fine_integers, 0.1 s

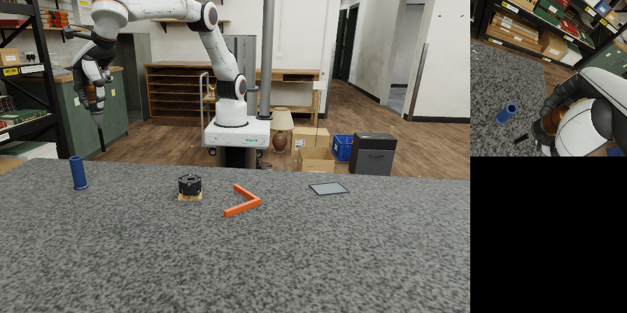R 591 -356 297, -3 3 -100, -51 -86 -1, 28, tips 22 44 175, 33 94 178, 8 94 177, -14 61 79, -31 59 72. Base. Camera 1462 178 487, -93 -10 -36, -11 99 1
59134,-35624,29743,-30097,8289,532,2824,2189,4414,17524,3314,9355,17785,849,9381,17712,-1418,6090,7938,-3082,5949,7174,0,0,0

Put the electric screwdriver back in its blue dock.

59190,-39767,30042,-30234,8189,300,1318,2348,6608,16824,3162,8248,17484,891,8096,17175,-1438,6125,7893,-3020,5948,7177,3,-1,0
